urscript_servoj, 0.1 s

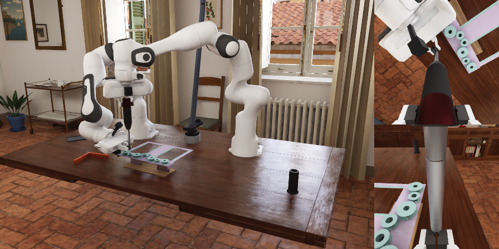R joints -20 41 39 117 81 52 31, 589 -42 138, 0 97 -23, 100 0 0, 2. L joints 14 21 27 90 -10 72 -86, 589 -31 352, 0 0 -100, -78 62 0, 37. Camera 1797 916 669, -85 -45 -27, -46 89 -1
servoj([-0.3446, 0.7149, 0.6782, 2.0448, 1.4204, 0.9045, 0.5336]) # right
rq_move(249) # right
servoj([0.2459, 0.3627, 0.4646, 1.5701, -0.1663, 1.2487, -1.4985]) # left
rq_move(136) # left

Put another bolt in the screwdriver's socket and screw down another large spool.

servoj([-0.3457, 0.7136, 0.6788, 2.0454, 1.4212, 0.9066, 0.5335]) # right
rq_move(255) # right
servoj([0.2447, 0.3619, 0.4646, 1.5721, -0.1643, 1.2461, -1.4975]) # left
rq_move(168) # left
